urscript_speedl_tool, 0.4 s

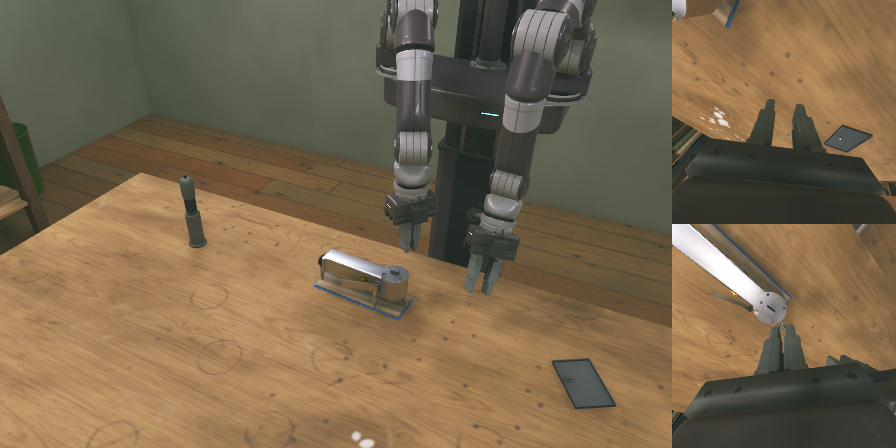R 148 686 928, 3 100 -2, 93 -2 37, 8. L 287 740 850, -22 91 -34, 97 25 3, 27. Base. Camera 861, -1 56 83, 100 1 0

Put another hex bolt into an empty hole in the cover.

speedl(in_tool([0.006, 0.020, 0.092, 0.00, -0.04, -1.13]), a=5) # right
rq_move(254) # right
speedl(in_tool([-0.111, 0.138, 0.056, -0.55, 0.43, -1.20]), a=5) # left
rq_move(181) # left
set_base([0.000, 0.000, 0.000])
